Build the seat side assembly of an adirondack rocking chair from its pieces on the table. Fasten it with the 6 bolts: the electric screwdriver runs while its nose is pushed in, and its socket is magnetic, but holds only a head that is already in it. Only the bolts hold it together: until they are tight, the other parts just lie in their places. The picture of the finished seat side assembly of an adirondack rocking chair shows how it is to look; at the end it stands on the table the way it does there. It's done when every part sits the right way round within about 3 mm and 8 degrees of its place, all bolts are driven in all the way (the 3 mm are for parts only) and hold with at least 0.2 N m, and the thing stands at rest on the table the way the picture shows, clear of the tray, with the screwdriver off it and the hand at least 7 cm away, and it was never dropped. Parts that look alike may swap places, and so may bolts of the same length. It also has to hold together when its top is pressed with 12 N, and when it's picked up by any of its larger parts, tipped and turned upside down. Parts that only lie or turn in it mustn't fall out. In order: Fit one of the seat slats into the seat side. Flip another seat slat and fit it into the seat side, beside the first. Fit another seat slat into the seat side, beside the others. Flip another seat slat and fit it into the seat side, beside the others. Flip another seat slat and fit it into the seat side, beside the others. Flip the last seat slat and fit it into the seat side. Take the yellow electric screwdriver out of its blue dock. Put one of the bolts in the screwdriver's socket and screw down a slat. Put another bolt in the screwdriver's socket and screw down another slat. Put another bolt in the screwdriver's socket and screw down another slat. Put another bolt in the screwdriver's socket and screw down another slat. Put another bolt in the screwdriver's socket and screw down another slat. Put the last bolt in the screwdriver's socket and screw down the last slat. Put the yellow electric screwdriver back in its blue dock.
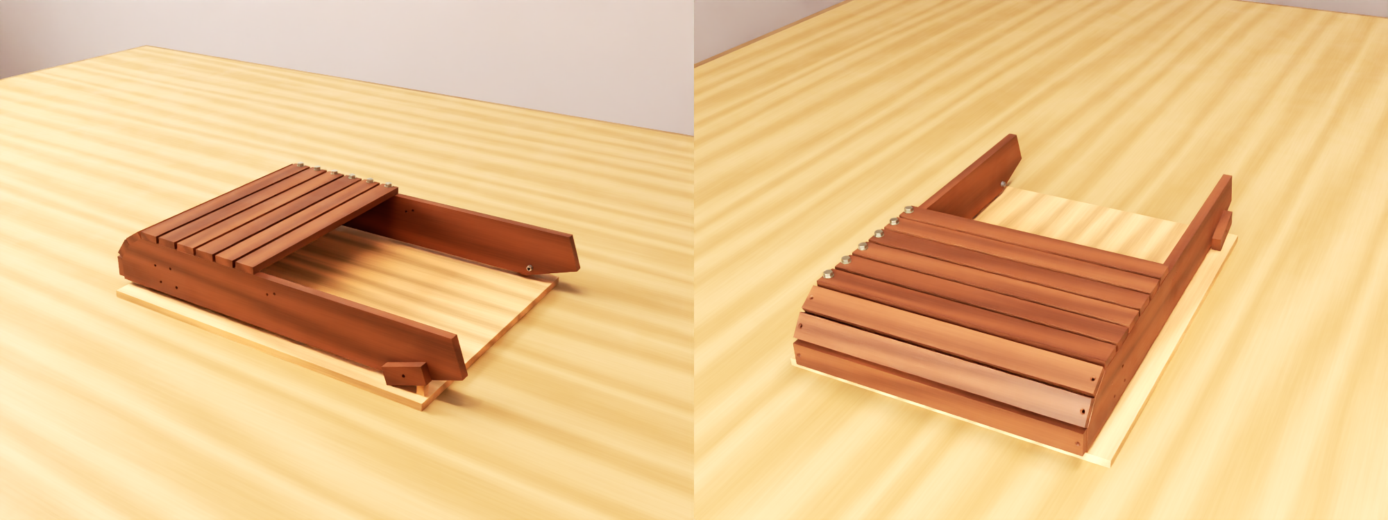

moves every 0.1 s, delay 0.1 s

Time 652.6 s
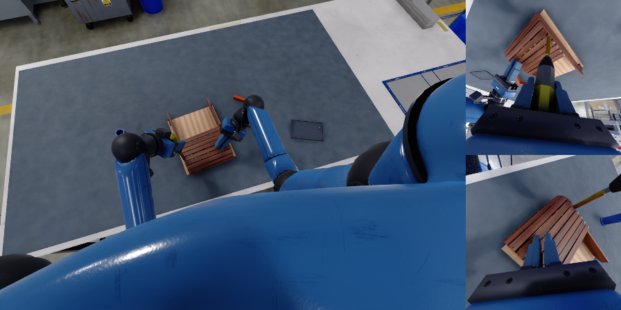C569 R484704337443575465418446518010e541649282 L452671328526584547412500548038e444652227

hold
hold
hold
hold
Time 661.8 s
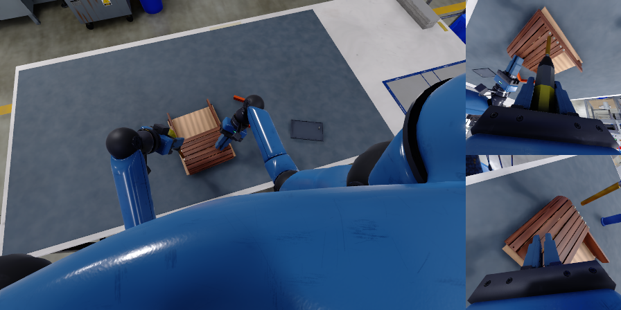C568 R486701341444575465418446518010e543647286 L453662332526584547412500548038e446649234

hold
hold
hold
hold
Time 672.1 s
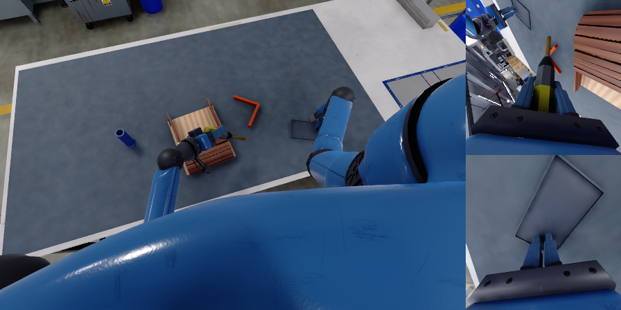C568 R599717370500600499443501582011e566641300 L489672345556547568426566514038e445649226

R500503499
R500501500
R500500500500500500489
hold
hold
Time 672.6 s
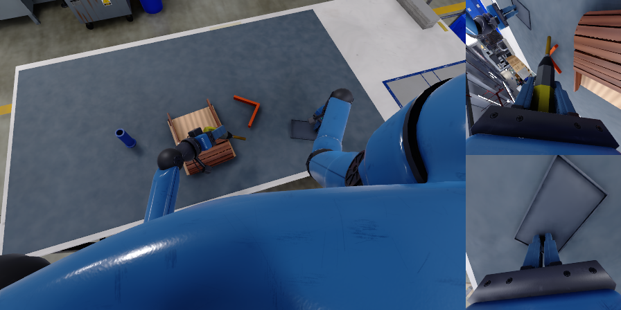C568 R599718370500600499443501582011e566641300 L489672345556547568426566515038e445649226

hold
hold
hold
hold
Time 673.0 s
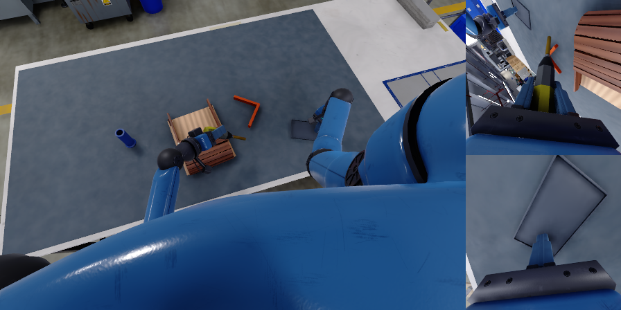C568 R598718370500600499443501582000e566641300 L489672345556547568426566514038e445649226

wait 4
R500500500500500500514
R500500500500500500511
hold
hold
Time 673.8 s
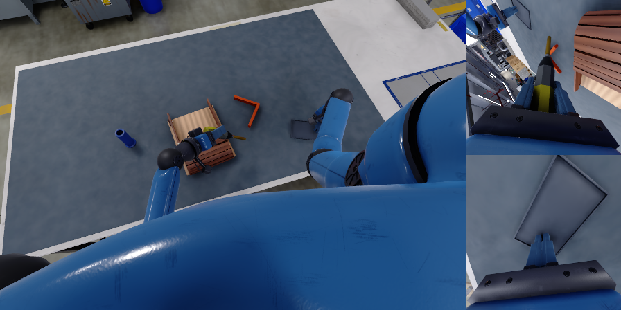C568 R599718370500600499443501582010e566641300 L489672345556547568426566515038e445649226

hold
hold
R500499499
R500496499
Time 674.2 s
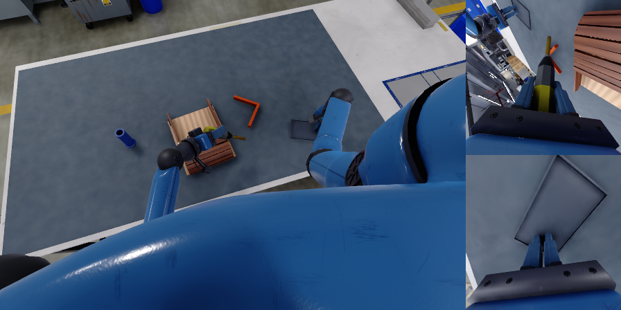C568 R598718370500600499443501582011e566641300 L489672345556547568426566514038e445649226

R500492500
R500490500
R500491500
R500494500
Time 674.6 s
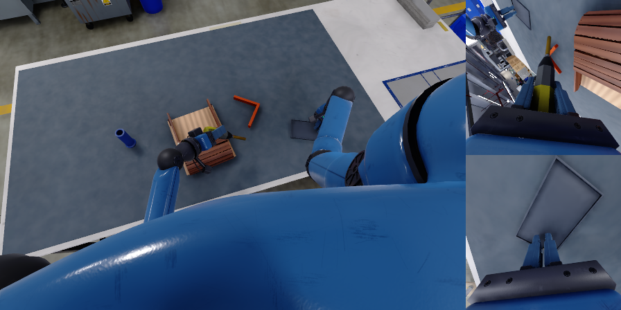C568 R598715369500600499443501582011e565641299 L489672345556547568426566514038e445649226

hold
hold
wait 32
R501499500500501500500
R503497501500502500500
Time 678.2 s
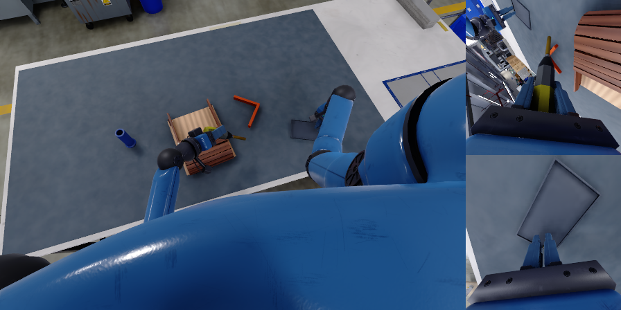C568 R598714370500600499443501582011e565641299 L489672345556547568426566514038e445649226

R505495502500505500500
R508494504501508500500
R511497505501509500500
R512502505500510500500
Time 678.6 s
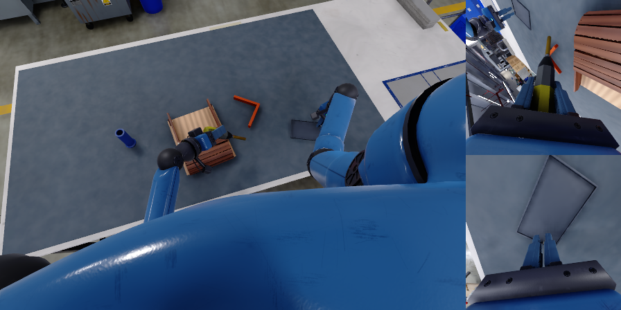C568 R601712371500600499449500586011e567640300 L489672345556547568426566514038e445649226

R510504505500509499500
R507504503500506499500
R503504501500503500500
hold
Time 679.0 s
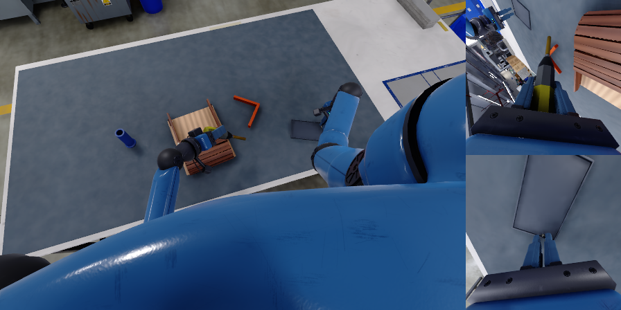C568 R605714373501600499460501592011e569638303 L489672345556547568426566514038e445649226

R500500500
hold
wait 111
R500499500500500500511
R501498500500503500500
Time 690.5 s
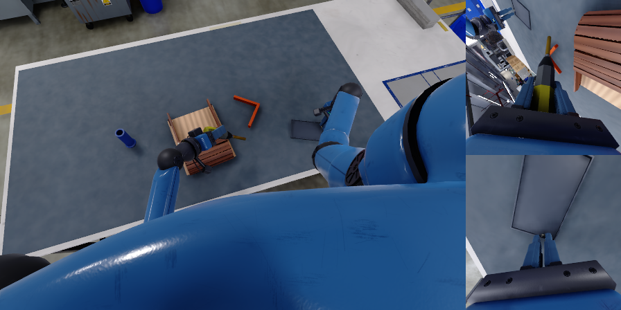C568 R605714373500600499461501592011e570638304 L489672345556547568426566514038e445649226

R501496500500506500500
R501494499500512500500
R502494499501520500500
R503496499501524500500
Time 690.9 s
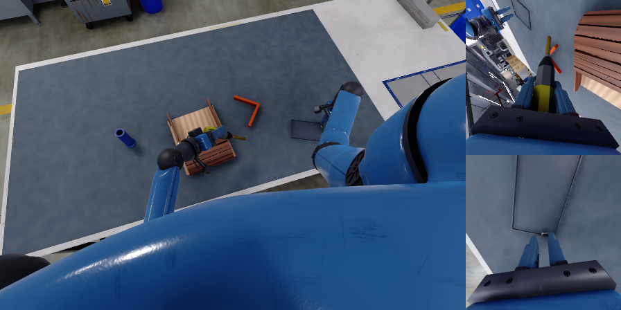C568 R606713373500600499475501597022e570638304 L489672345556547568426566514038e445649226

R503501499500524500500
R502504500500520500500
R501505500500514500500
R501503500500507500500
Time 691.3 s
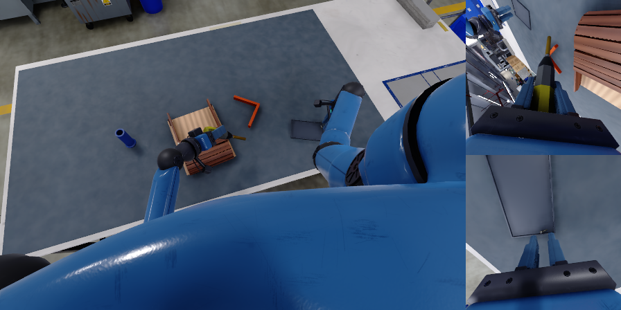C568 R607714373500600500508500600022e570638304 L489672345556547568426566514038e445649226

hold
R500500499500501500500
hold
hold
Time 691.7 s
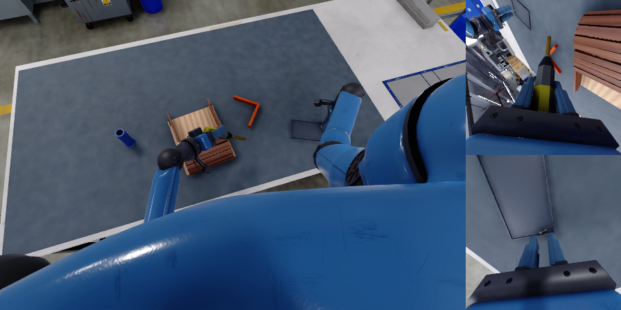C568 R607714373500600499512500599022e570638304 L489672345556547568426566514038e445649226

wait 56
R499499500
R496500500
R492502500500499500500
R487503501
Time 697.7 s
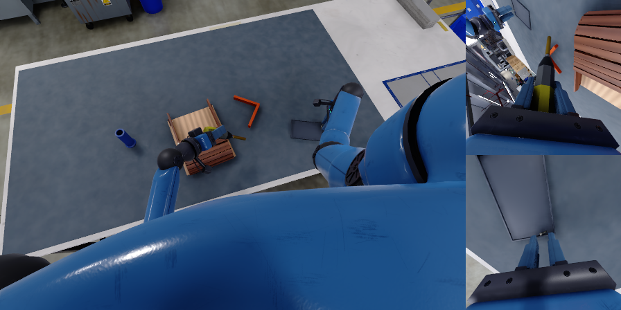C568 R606714373500600499512500599022e570638304 L489672345556547568426566514038e445649226

R485503502
R488504502500500501500
R491506501
R495506501
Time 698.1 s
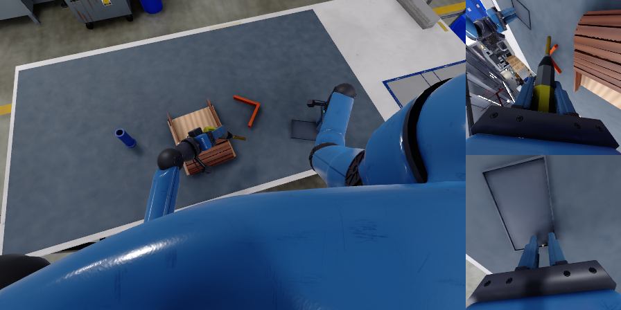C568 R600716374500600499511501599022e568639303 L489672345556547568426566514038e445649226

R499505500
R502502500
R504500500
R504500499
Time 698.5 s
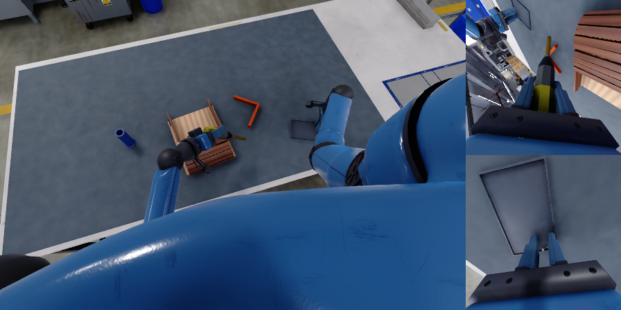C568 R599718374500600499511501599022e568638304 L489672345556547568426566514038e445649226

R504500499
hold
R502500499
hold
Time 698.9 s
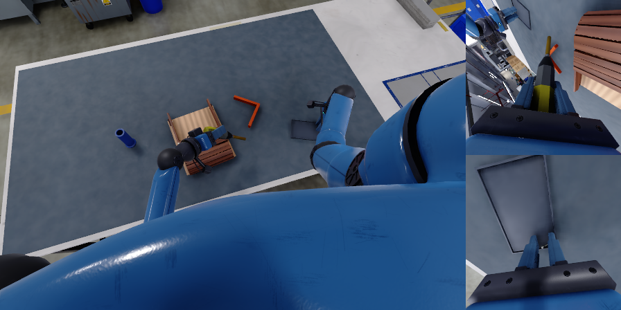C568 R601718374499600499511501599022e568638304 L489672345556547568426566514038e445649226

hold
R500500500500500500490
hold
hold
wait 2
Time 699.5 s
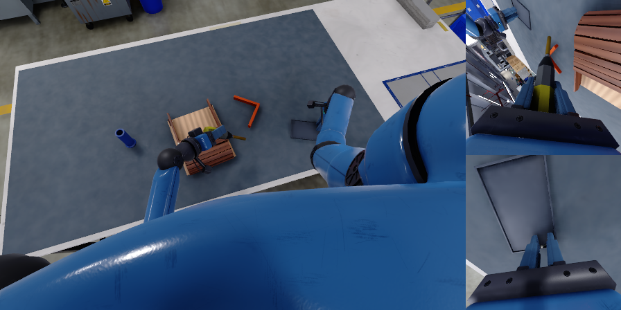C568 R601718374500600499511501599018e569638304 L489672345556547568426566514038e445649226

hold
R500500500500500500496
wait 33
R500500499
R499499499
R497498497
R495498496
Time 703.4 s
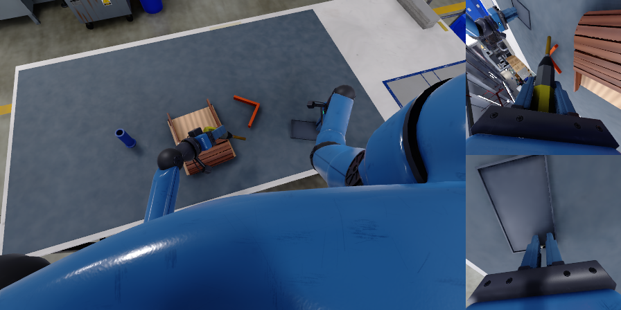C568 R601718373500600499511501599015e568638304 L489672345556547568426566514038e445649226

R492498494
R490499493
R490500493
R490500493
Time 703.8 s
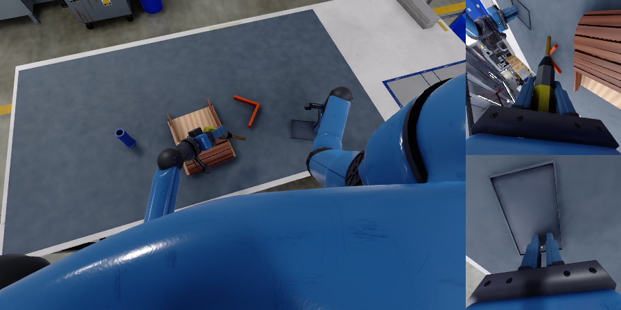C568 R597718371500600499511501599015e566640301 L489672345556547568426566514038e445649226

R491500494
R493501495
R496501497
R499501499
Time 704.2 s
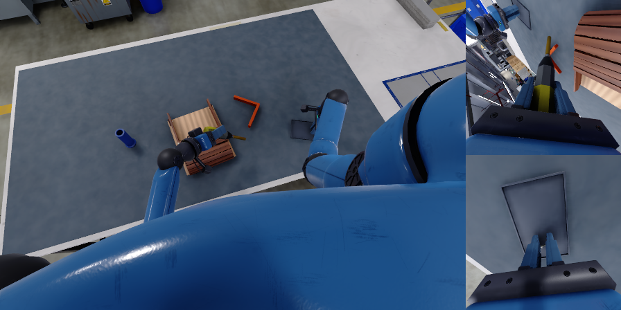C568 R594718368500600499511501599015e563642297 L489672345556547568426566514038e445649226

R500501500
R500500500500500500514
R500500500500500500507
hold
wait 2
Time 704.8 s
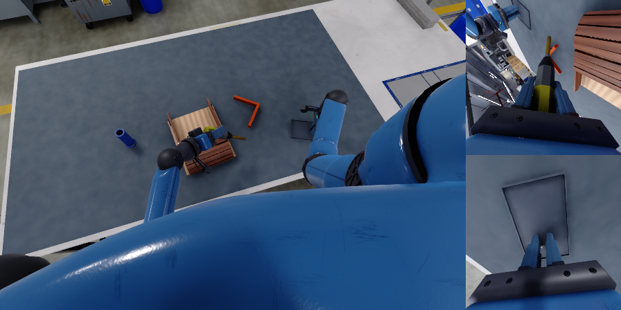C568 R594718368500600499511501599015e563642297 L489672345556547568426566514038e445649226

hold
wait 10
R500498500
R500495500500498500489
R500493500500493500500
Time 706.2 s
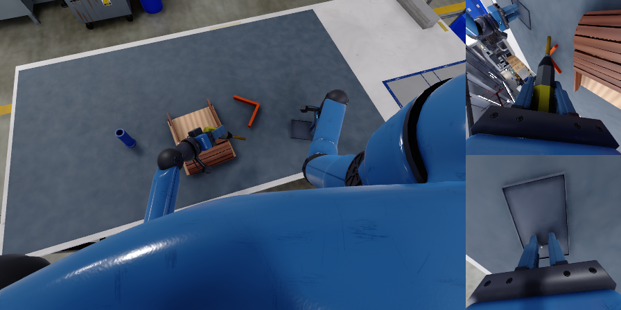C568 R594718368500600499511501599022e563642297 L489672345556547568426566514038e445649226

R500491501500486500500
R501490502500478500500
R501490502500471500500
R502492503500466500500
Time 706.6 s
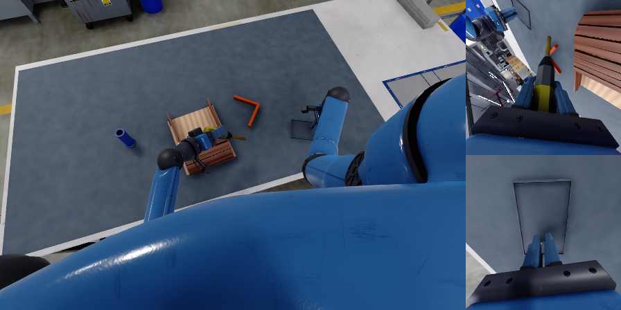C568 R594714369500600499490501600011e563642297 L489672345556547568426566514038e445649226

R502494503500463500500
R502496503500463500500
R502497503500462500500
R501499502500462500500
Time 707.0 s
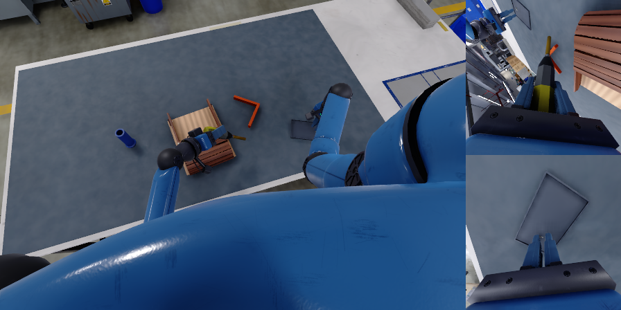C568 R595712370500600499440500580011e564642298 L489672345556547568426566514038e445649226

R501501502500463500500
R501503503500462500500
R501504503500463500500
R501504502500468500500
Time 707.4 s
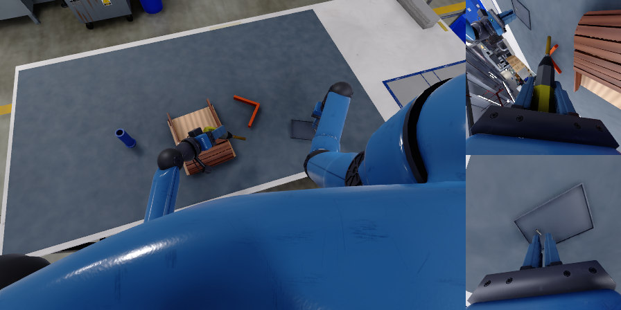C568 R595712372500600499405500533011e564641299 L489672345556547568426566514038e445649226

R501503502500474500500
R501503501500481500500
R501502500500489500500
hold
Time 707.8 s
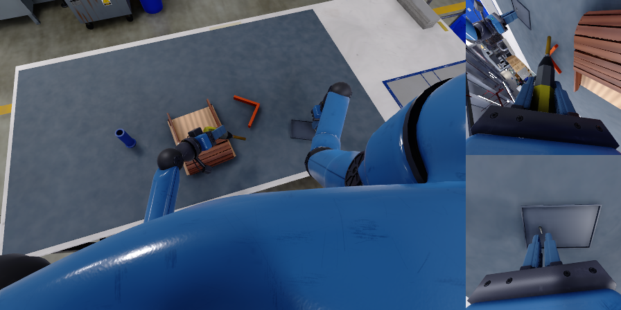C568 R595714373500600499400500492011e565640301 L489672345556547568426566514038e445649226

hold
hold
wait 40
R500501499501499500500
R500504498
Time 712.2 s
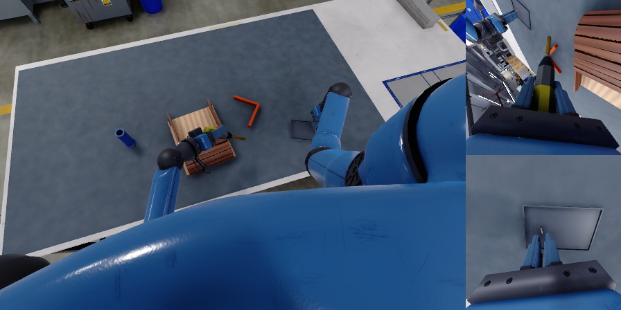C568 R596714373500600499401500489011e565640301 L489672345556547568426566514038e445649226

R500506498500499500500
R501508498
R501507499
R500504499
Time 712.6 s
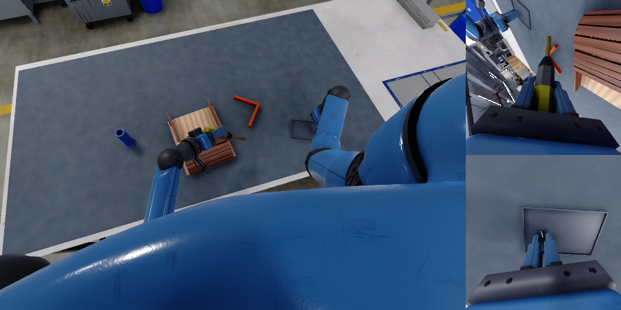C568 R596717372500600499401500487011e565640301 L489672345556547568426566514038e445649226

R500501500
hold
hold
R500500500501500500489
hold
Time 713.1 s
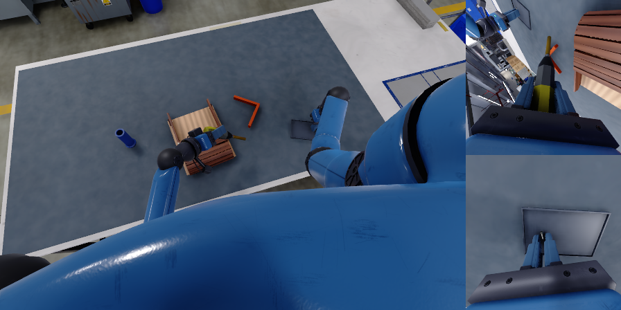C568 R596718372500600499401500487011e565640301 L489672345556547568426566514038e445649226

hold
hold
hold
hold
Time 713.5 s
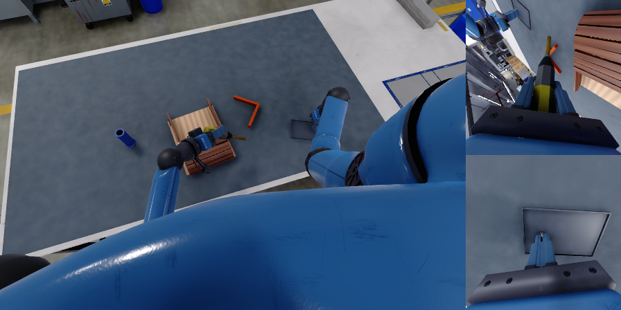C568 R596718372500600500401500487002e565640300 L489672345556547568426566514038e445649226

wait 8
R500498500
R499495499
R494492498500503501500
R488490497499507502500
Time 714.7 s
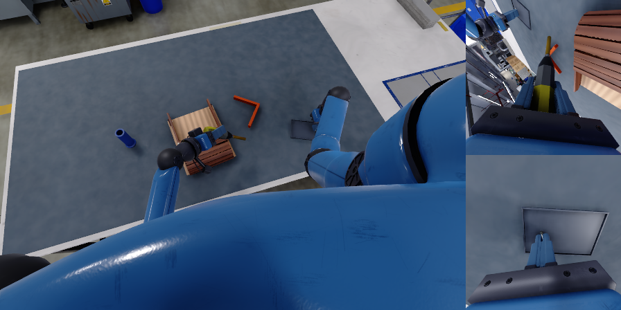C568 R595717371500600500401500488002e565641300 L489672345556547568426566514038e445649226

R480489495499511505500
R472489492499516507500
R466490491498519508500
R462491490497521509500
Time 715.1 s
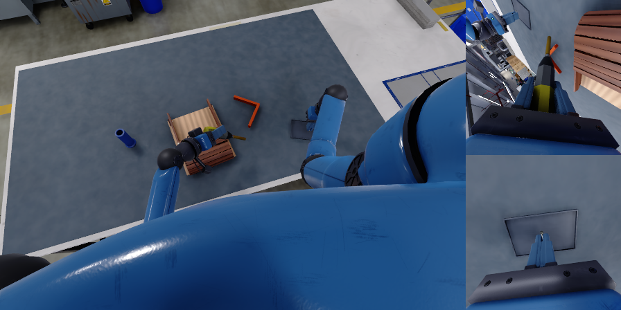C568 R585712369492600500401492509002e562643296 L489672345556547568426566514038e445649226

R462492489496521510500
R462493488495521510500
R461495489494521510500
R460495489493521510500
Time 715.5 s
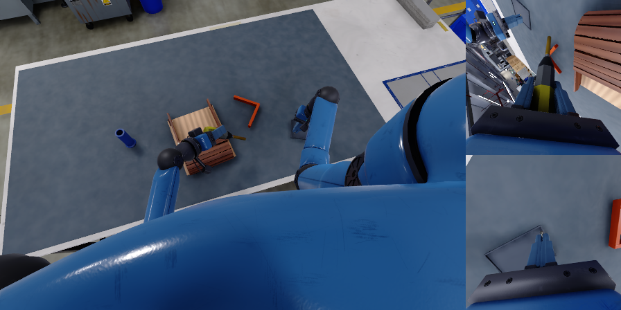C568 R568709364478598498411481541002e558645290 L489672345556547568426566514038e445649226

R461496489491520509500
R462497489490520509500
R462498489489519508500
R462498489488519508500
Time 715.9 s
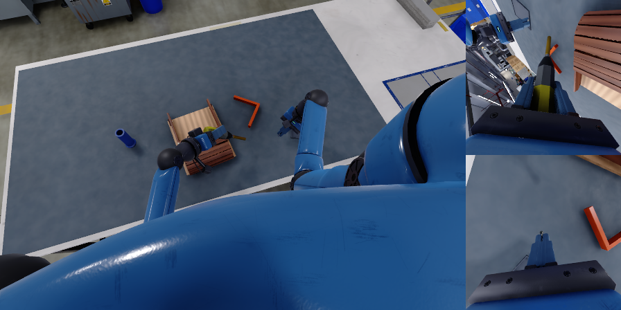C568 R551707359464593494431478569002e554647286 L489672345556547568426566514038e445649226

R462500488488518508500
R462501487487518507500
R463500488486517506500
R465499490487515506500
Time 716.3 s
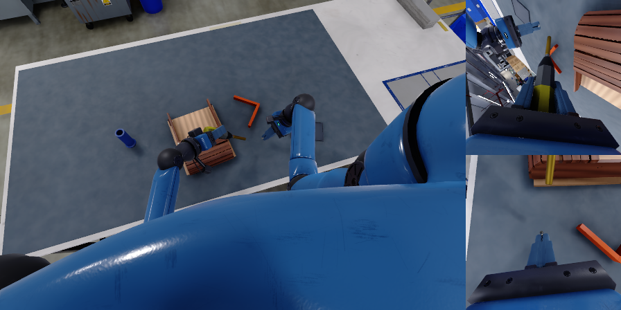C568 R533707354452587487455488589002e552647283 L489672345556547568426566514038e445649226

R470498492489511505500
R478497493492508503500
R486497495495505502500
R493497497
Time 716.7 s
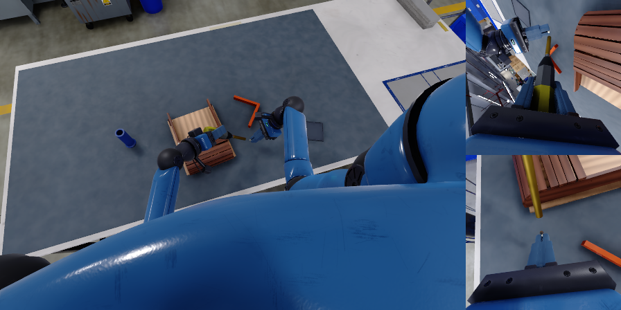C568 R522707351445582483470500596002e550648282 L489672345556547568426566514038e445649226

R498497499
hold
hold
R500500500
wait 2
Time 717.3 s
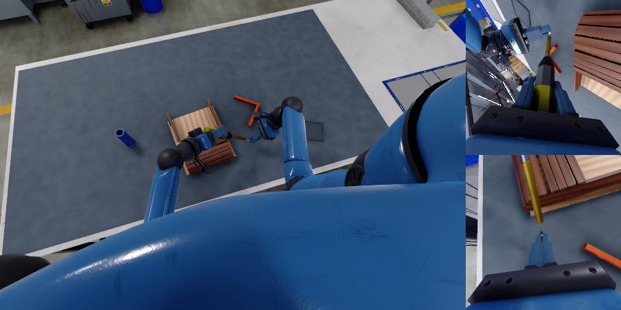C568 R520706350445581483471501596002e550648281 L489672345556547568426566514038e445649226

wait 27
L501500500
L504503499
L506505499
L506505500
L505504501
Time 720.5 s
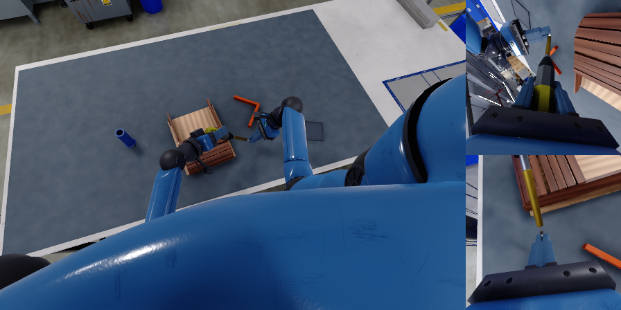C568 R520706350445581483471501596002e550648281 L491674345556547568426566514038e445649226

R500499500 L504504501
L503502501
L501501502
hold
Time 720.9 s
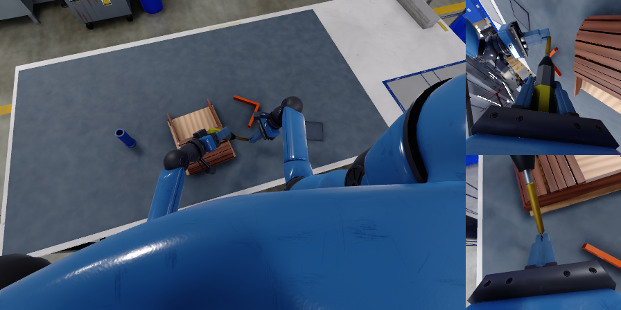C568 R521706350445581483471501596002e550648281 L492675346556547568426566515038e445649227

L500501499
L500500498
L500500497
L501499498
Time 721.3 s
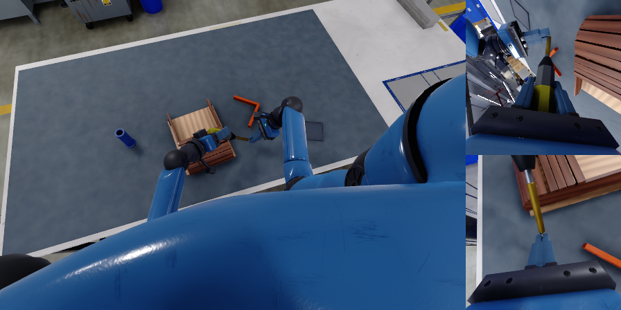C568 R521706350445582483471501596002e550648281 L492676346556547569427566515038e445649227

L502499499
L502498500
L501498501
hold
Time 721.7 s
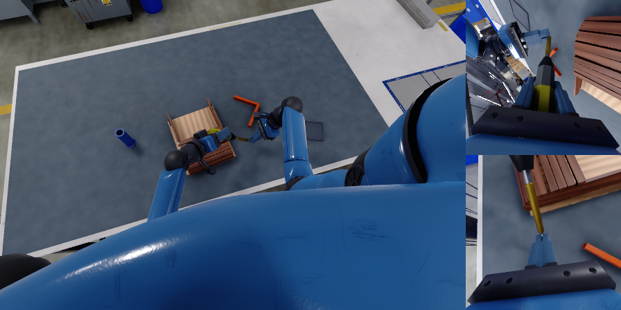C568 R521706350445582483471501596002e550648281 L493676345555547569426566514038e445649227

L500499501
L499500501
L499500499
hold
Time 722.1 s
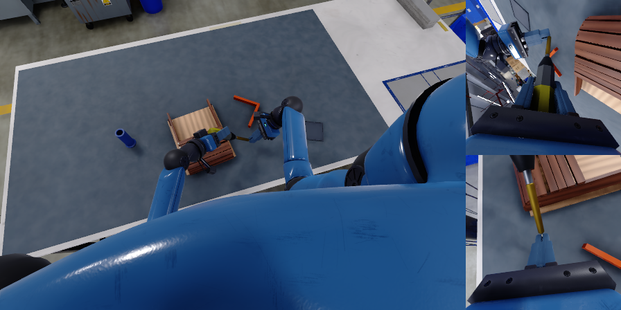C568 R521706350445582483471501596002e550648281 L493675346556547568426566515038e445649227

L500499499
hold
L501499500
hold
hold
